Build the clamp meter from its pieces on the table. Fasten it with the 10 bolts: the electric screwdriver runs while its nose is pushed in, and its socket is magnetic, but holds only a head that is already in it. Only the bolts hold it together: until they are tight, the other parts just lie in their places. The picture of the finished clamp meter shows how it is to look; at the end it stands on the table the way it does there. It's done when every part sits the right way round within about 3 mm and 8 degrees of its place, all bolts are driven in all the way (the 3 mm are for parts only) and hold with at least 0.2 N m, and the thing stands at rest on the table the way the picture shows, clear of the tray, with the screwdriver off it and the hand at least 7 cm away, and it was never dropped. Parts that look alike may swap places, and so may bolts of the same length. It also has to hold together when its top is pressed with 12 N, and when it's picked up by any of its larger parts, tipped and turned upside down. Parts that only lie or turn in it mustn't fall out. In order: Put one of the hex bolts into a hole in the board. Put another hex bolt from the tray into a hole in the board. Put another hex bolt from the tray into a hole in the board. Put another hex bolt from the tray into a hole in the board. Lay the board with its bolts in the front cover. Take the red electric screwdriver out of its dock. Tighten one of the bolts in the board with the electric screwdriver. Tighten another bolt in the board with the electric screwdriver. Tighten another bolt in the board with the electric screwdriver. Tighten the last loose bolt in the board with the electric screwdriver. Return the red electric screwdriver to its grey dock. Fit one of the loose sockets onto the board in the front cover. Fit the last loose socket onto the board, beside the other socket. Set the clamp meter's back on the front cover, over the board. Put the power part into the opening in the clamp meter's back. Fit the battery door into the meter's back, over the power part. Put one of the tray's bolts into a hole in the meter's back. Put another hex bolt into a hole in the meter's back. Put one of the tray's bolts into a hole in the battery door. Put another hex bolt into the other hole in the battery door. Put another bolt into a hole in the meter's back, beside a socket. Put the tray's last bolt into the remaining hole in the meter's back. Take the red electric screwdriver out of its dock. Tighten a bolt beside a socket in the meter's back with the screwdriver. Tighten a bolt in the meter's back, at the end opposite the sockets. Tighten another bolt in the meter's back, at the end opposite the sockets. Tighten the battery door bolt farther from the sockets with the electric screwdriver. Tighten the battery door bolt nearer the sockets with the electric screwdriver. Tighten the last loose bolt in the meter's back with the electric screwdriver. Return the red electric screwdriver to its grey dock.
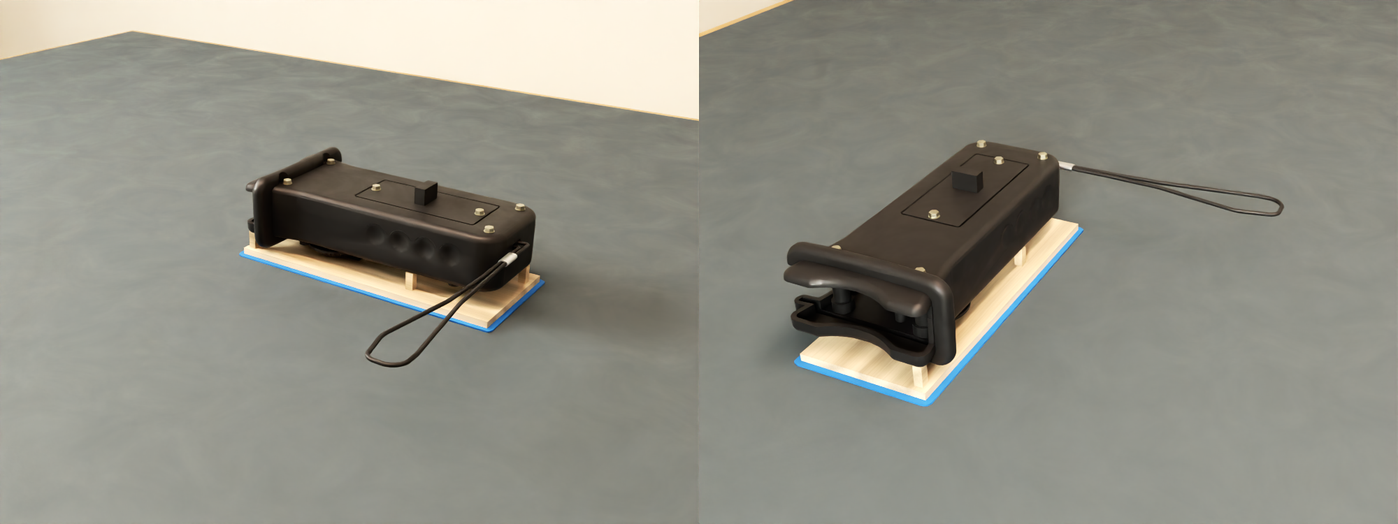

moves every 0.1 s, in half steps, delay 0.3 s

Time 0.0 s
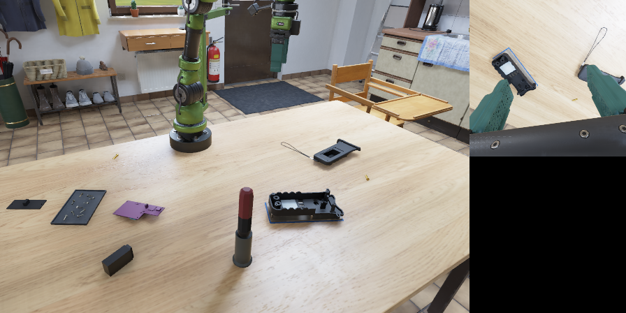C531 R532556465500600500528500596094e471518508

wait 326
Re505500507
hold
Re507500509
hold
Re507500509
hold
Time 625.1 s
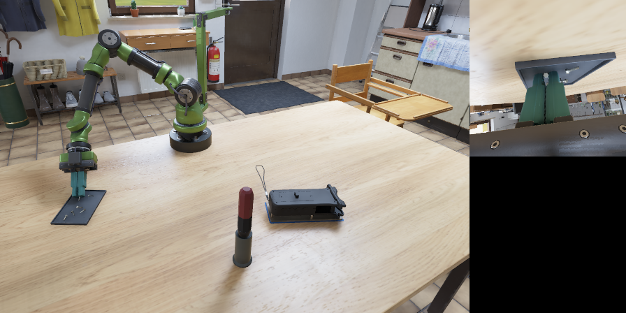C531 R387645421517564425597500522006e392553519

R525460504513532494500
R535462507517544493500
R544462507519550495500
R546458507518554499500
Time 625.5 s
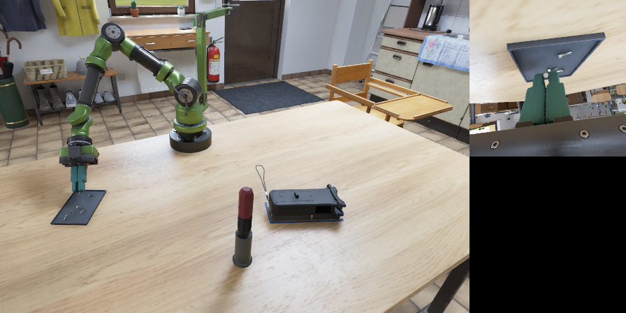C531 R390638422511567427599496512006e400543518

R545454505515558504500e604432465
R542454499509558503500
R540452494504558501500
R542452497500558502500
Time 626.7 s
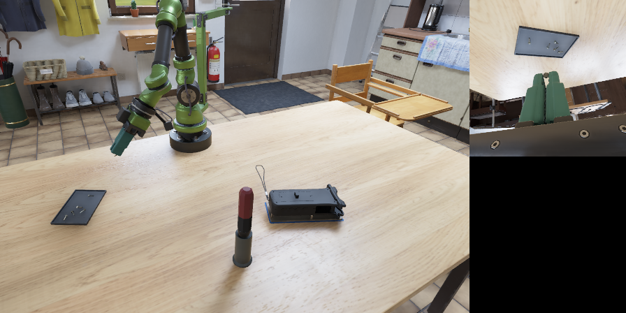C531 R421608431446580474538496408006e455517509

R544470523504550471500
R544470521500550472500
R544470519497552470500
R549470517493552471500
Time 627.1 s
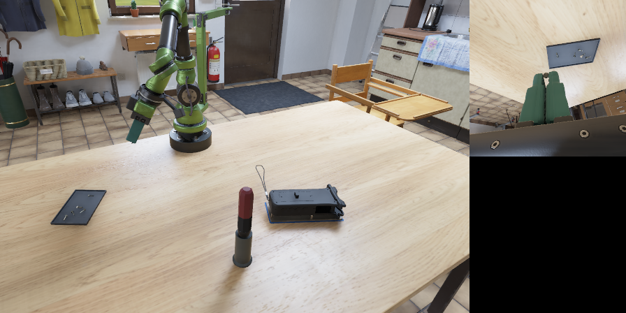C531 R430602436456590496503497400006e454517509

R556472511491550471500e567502514
R572474505487548472500
R585480497485546472500e560508519
R595494485486536476500
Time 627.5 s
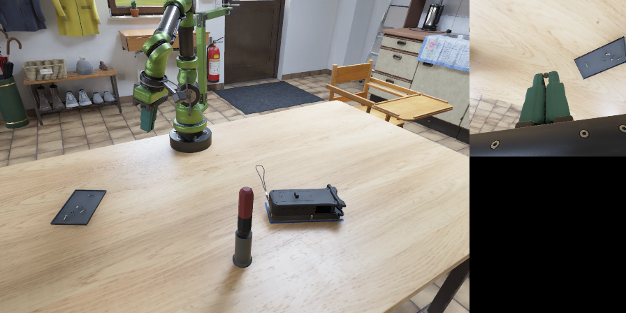C531 R443594441480598507460499409006e466517511

R601508474487522482500
R598520466490508487500e501500492
R593528461493498491500
R591530459493494493500
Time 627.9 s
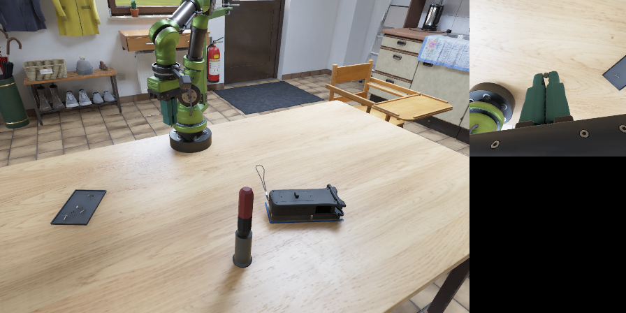C531 R459591439499600501435500424006e475518514

R589528460493492493500
R589530460493492493500
R589530460495490493500
R591530463495490493500
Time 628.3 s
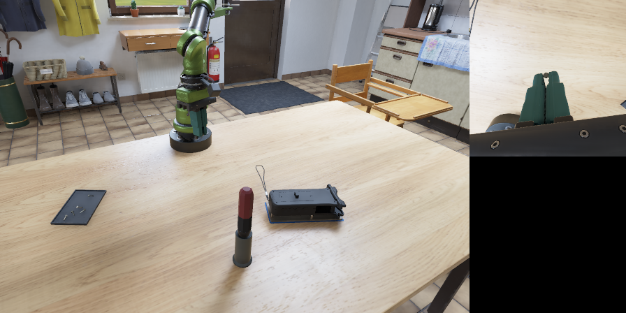C531 R483597431507600495434501425006e481520508

R594530469493490493500
R597530475493490493500
R598530477493490493500
R598530479493490493500
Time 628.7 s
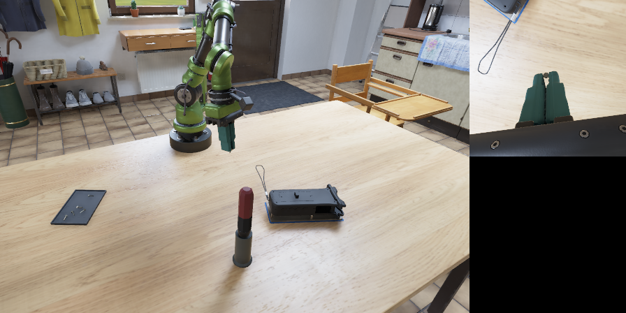C531 R501603423512599493439502421006e491525502

R598528481495490493500
R600526482494490491500
R605526486494490491500
R605526486493490491500
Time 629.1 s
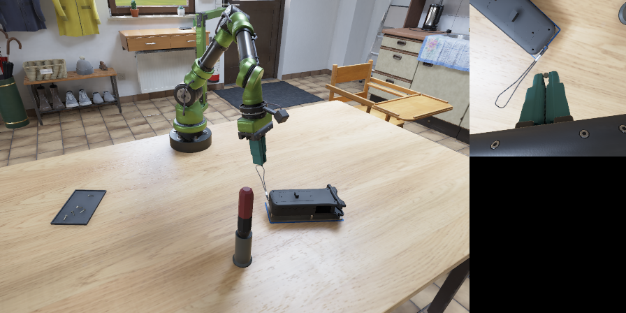C531 R523609418518598489444501417006e501532499

R601528486493490491500
R599528484494490491500
R595530483495490493500
R581534485495492493500
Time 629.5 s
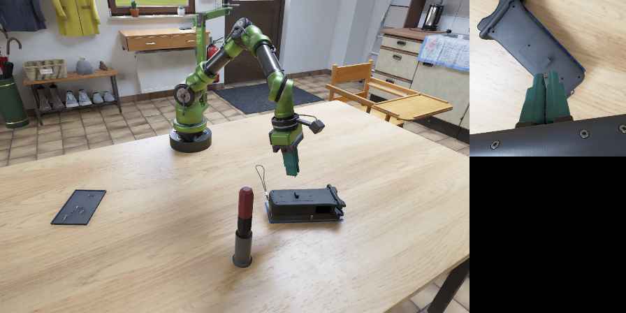C531 R545615415525596487450501413006e510540495

R561538490495494493500
R533538493
R511534494
R501518496500498500500
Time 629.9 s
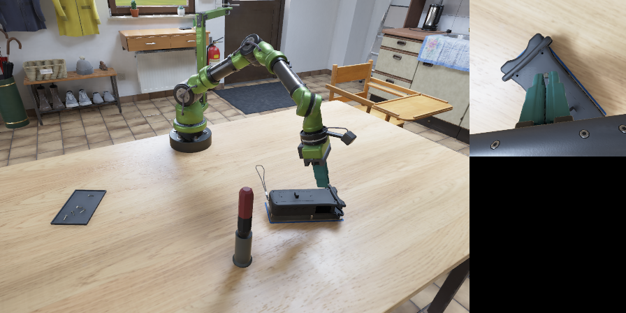C531 R567624412531594486456501410006e518553489

hold
hold
hold
hold
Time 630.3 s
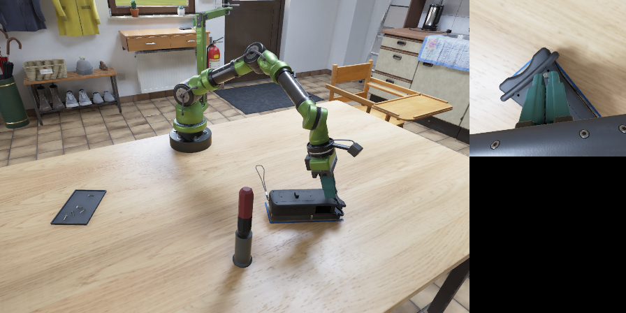C531 R570629411533593486458501409006e519555487

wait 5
R500502500
hold
R502502498
R507502495
R507504495
R504504497
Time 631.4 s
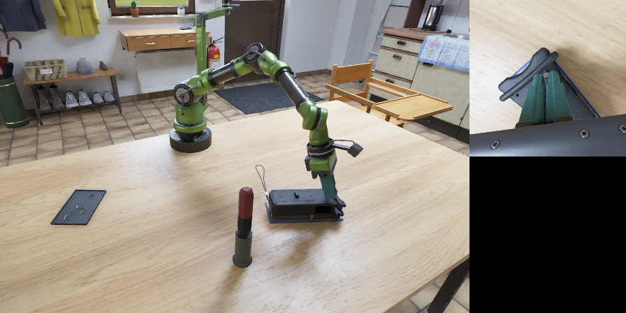C531 R570630411532594486458501409006e519556487

hold
R500502498
hold
R500500500
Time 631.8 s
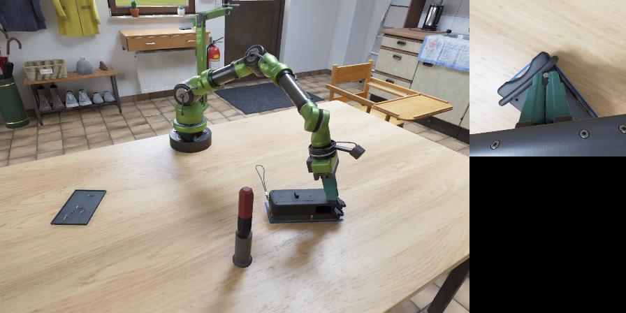C531 R571630410532594486458501409006e520557486

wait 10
R500502500
R502504500
R502506500
R500504500
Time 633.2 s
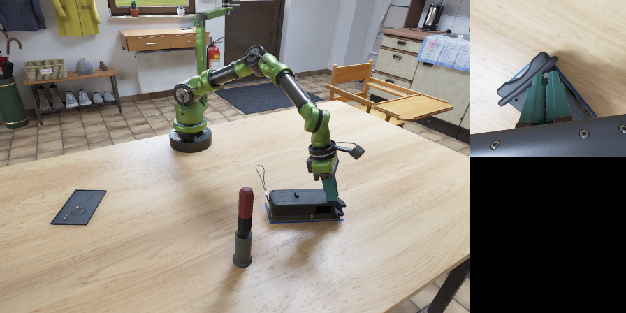C531 R571630410533594486458501409006e520557486

R498504500
hold
hold
R500502498
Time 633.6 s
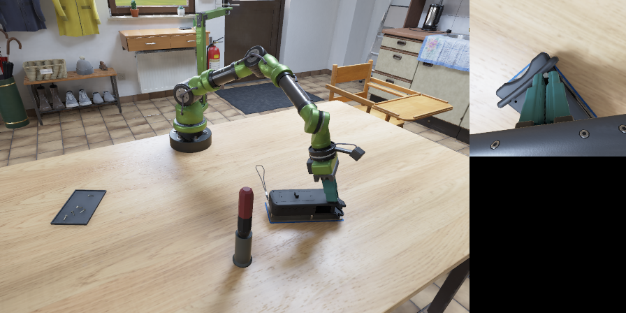C531 R571631410533593486458501409006e520557486

R500502498
R502502500
hold
hold
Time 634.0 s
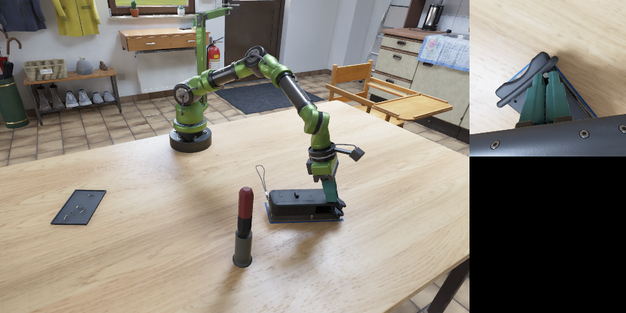C531 R571632410533594486458501409006e520558486

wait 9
R502500500500500500514
R502500500500500500505
hold
hold
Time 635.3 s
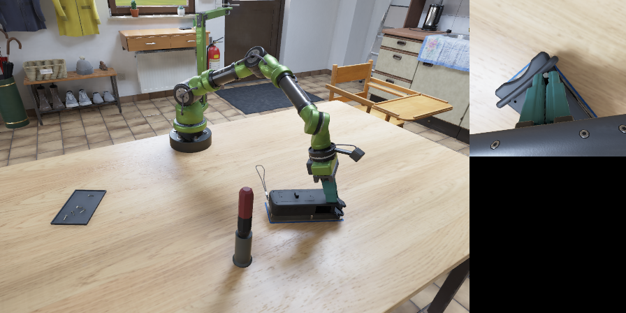C531 R571632410532594486458501409006e520558486

hold
hold
hold
hold
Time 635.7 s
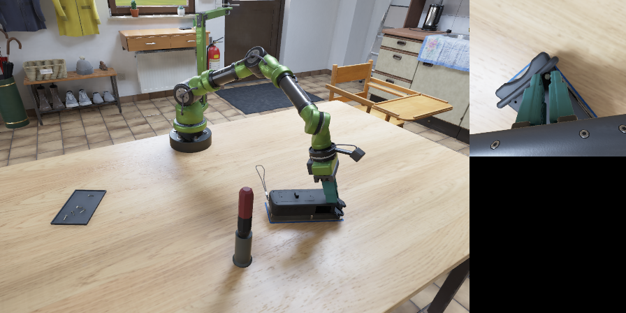C531 R572632410532594486458501409011e520558486

hold
hold
hold
hold
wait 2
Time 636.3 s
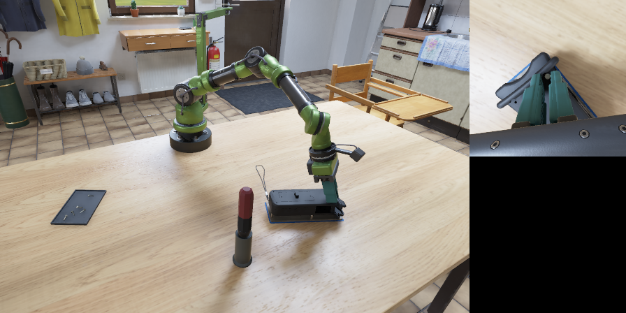C531 R572632410532594486458501409011e520558486

hold
hold
hold
hold
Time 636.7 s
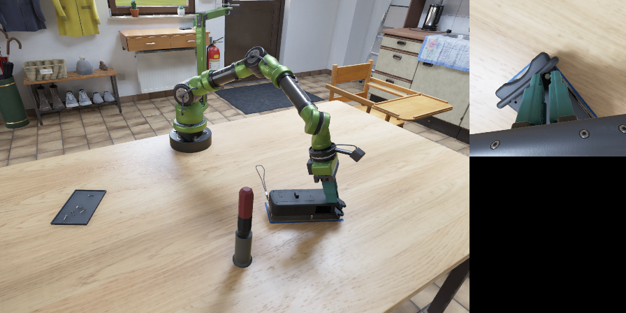C531 R572632410532594486458501409011e520558486

hold
hold
hold
hold
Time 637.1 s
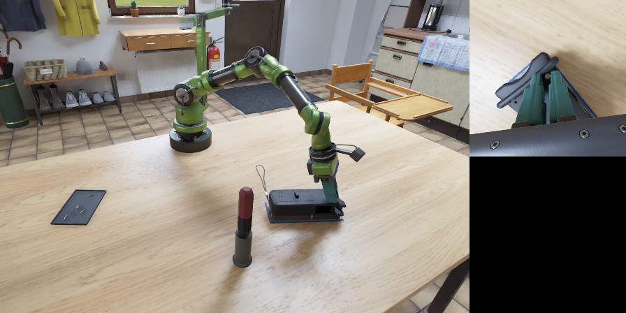C531 R572632410532594486458501409011e520558486

hold
hold
hold
hold
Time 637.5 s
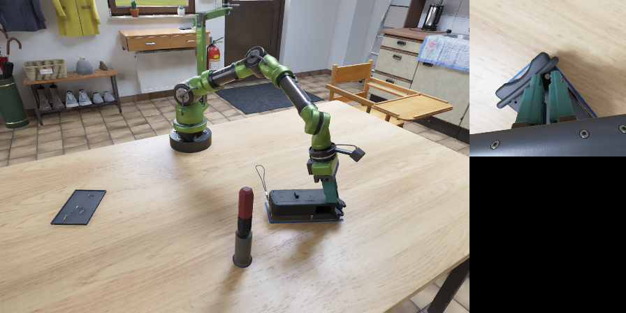C531 R572632410532594486458501409011e520558486

hold
hold
hold
hold
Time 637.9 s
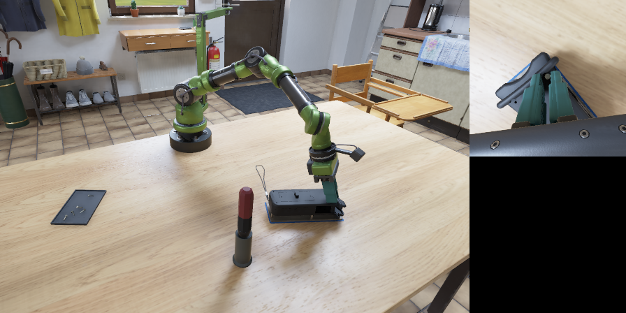C531 R572632410532594486458501409011e520558486

hold
hold
hold
hold
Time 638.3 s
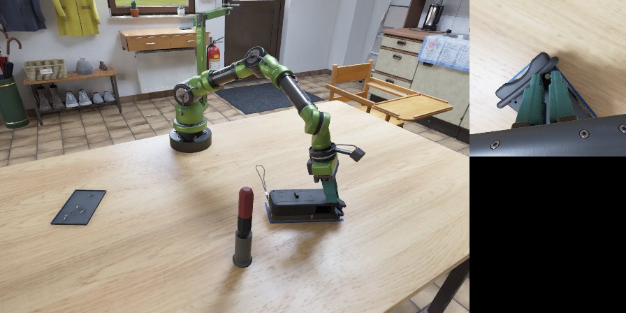C531 R572632410532594486458501409011e520558486

hold
hold
hold
hold
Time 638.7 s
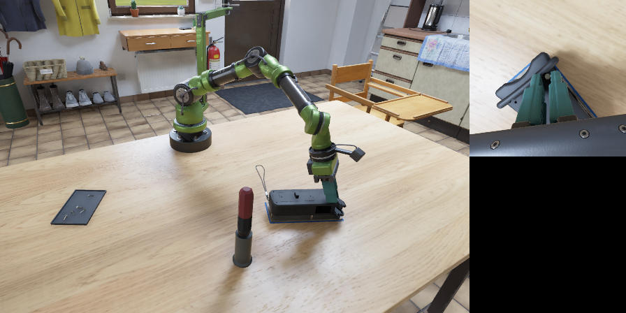C531 R572632410532594486458501409011e520558486

hold
hold
hold
hold
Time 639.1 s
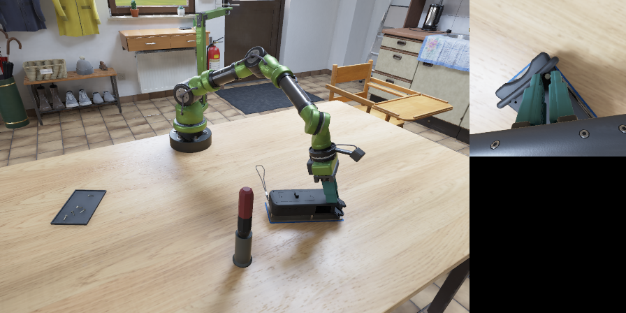C531 R572632410532594486458501409011e520558486

hold
hold
hold
hold
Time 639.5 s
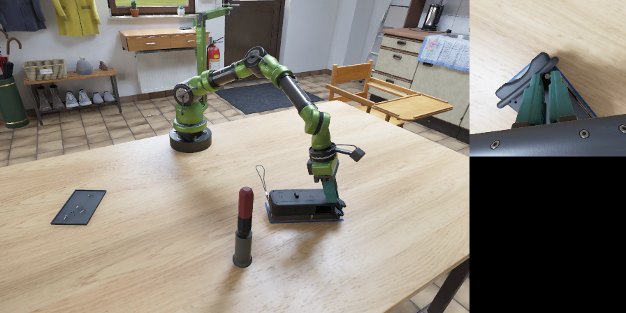C531 R572632410532594486458501409011e520558486

hold
hold
hold
hold
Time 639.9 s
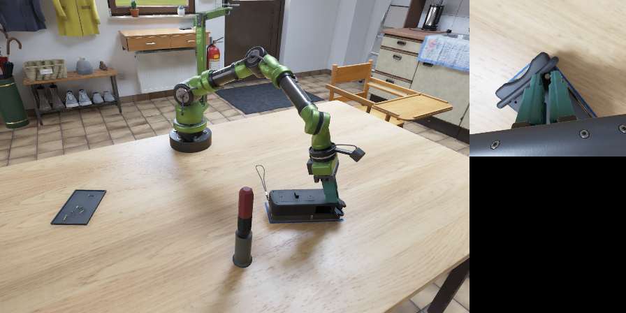C531 R572632410532594486458501409011e520558486

hold
hold
hold
hold
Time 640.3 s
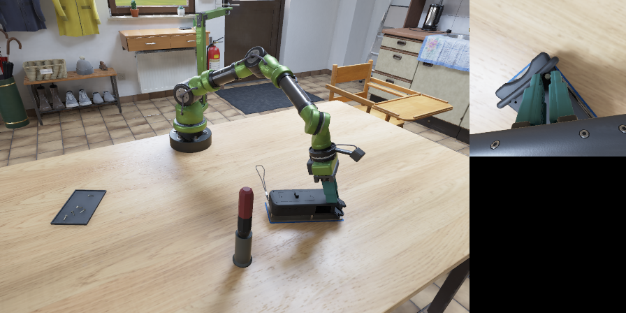C531 R572632410532594486458501409011e520558486

hold
hold
hold
R500498500
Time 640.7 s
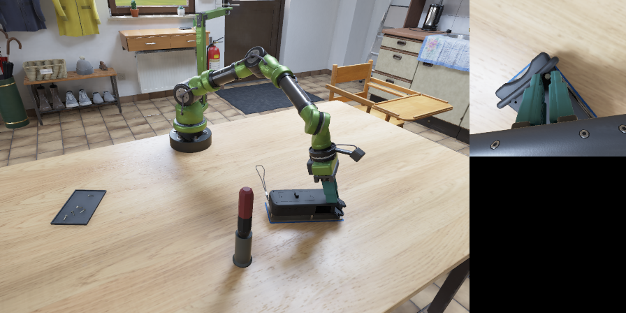C531 R572632410532594486458501409011e520558486

R498488500
R496474499
R496480499e506502511
Re519518517
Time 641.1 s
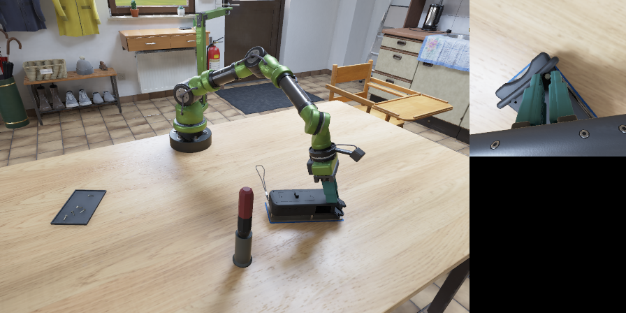C531 R572632410532594486458501409011e520558486

Re523526517
R500500500e523528515
Re521532515
R498498502500498500504e516524514
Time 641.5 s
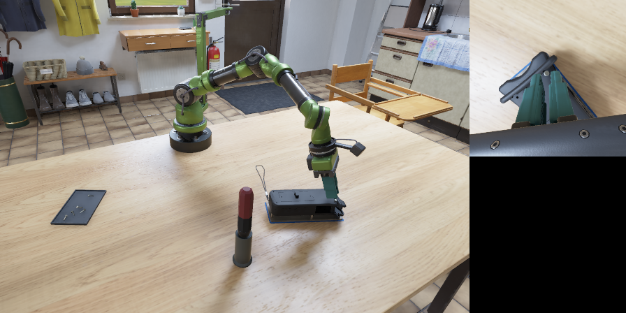C531 R571628410532594486458501409011e521559488

R477484506500488502500
R451470512501478504500
R428464515501468506497
R412464520503460508500
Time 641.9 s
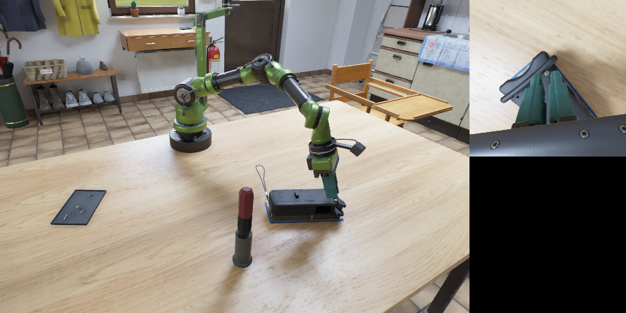C531 R571628410532594486458501409011e526565491

R403466517504458510500
R402468518502456510507
R400468518500458510500
R400470518500458510500
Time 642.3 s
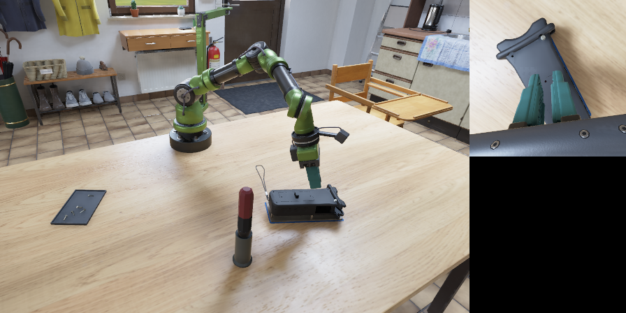C531 R556621413531595494480500402015e520554491

R401470516500458510500
R403470513500458510500
R403470515500460510500
R402472518498460510500e457466509
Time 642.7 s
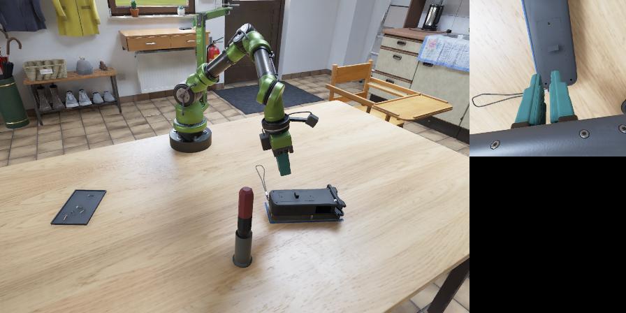C531 R534614417525597503512499401012e510541491

R400470518497460509500
R400470522497462509500
R403470529495462509500
R406472535495462507500
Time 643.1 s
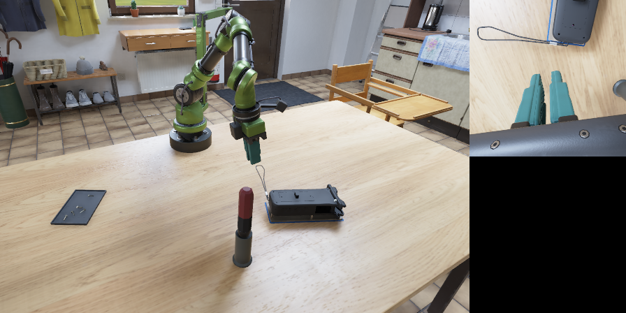C531 R513607421517598507542499409012e499533492

R409472539495464507500
R411468540495464507500
R411464540495464507500
R411466540495464507500
